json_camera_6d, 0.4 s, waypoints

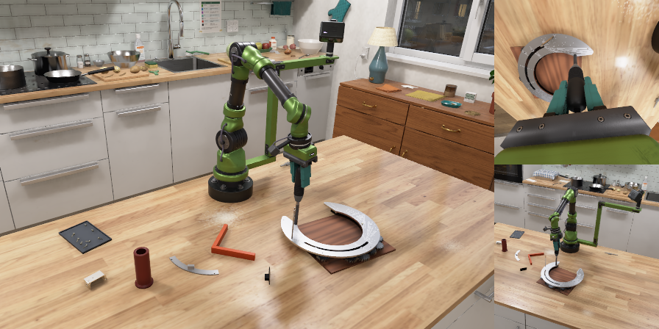R 163 47 1233, 9 86 50, -61 -35 71, 30. Camera 747, 3 -91 -42
{"arm": {"position": [0.163, 0.047, 1.233], "rotation": [-0.787, 0.371, -0.494, -0.611, -0.350, 0.711], "gripper": 0.030}}

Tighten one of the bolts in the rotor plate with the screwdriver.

{"arm": {"position": [0.163, 0.052, 1.236], "rotation": [-0.786, 0.376, -0.491, -0.611, -0.350, 0.710], "gripper": 0.000}}
